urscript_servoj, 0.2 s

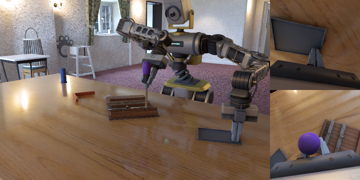R joints 108 -5 -103 80 79 -82 98, 501 79 929, 52 -10 -85, -19 -98 0, 29. L joints 64 57 -63 64 76 -88 24, 501 466 775, 1 0 -100, -36 93 0, 2. Torso joints 312. Base. Camera 1312 636 1151, -77 -59 -26, -61 79 0
servoj([1.8915, -0.0864, -1.8025, 1.4042, 1.3759, -1.4325, 1.7093]) # right
rq_move(188) # right
servoj([1.1186, 0.9995, -1.0975, 1.1088, 1.3191, -1.5386, 0.4229]) # left
rq_move(251) # left
set_torso([0.312])
set_base([0.000, 0.000, 0.0000])

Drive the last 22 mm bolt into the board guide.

servoj([1.8820, -0.0922, -1.8077, 1.3998, 1.3687, -1.4280, 1.7127]) # right
rq_move(255) # right
servoj([1.1156, 0.9985, -1.0989, 1.1080, 1.3190, -1.5349, 0.4225]) # left
rq_move(255) # left
